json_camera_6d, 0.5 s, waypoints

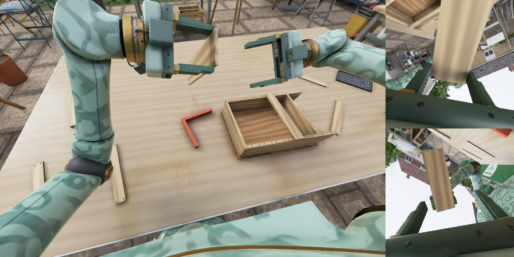R 159 -167 370, -97 23 -5, 22 96 18, 90. L 30 -159 285, 96 -4 29, -1 -99 -12, 66. Base. Head -12 57. Camera 458, 0 -55 -84
{"right": {"position": [0.159, -0.167, 0.370], "rotation": [-0.088, -0.167, 0.982, 0.218, 0.959, 0.182], "gripper": 0.090}, "left": {"position": [0.030, -0.159, 0.285], "rotation": [-0.294, -0.109, 0.949, -0.009, -0.993, -0.117], "gripper": 0.066}, "base": [0.000, 0.000, 0.000], "head": [-0.209, 0.993]}

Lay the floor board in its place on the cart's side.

{"right": {"position": [0.132, -0.166, 0.371], "rotation": [-0.103, 0.063, 0.993, 0.187, 0.981, -0.043], "gripper": 0.090}, "left": {"position": [0.083, -0.163, 0.241], "rotation": [-0.123, 0.038, 0.992, -0.155, -0.988, 0.018], "gripper": 0.056}, "base": [0.000, 0.000, 0.000], "head": [-0.209, 0.993]}
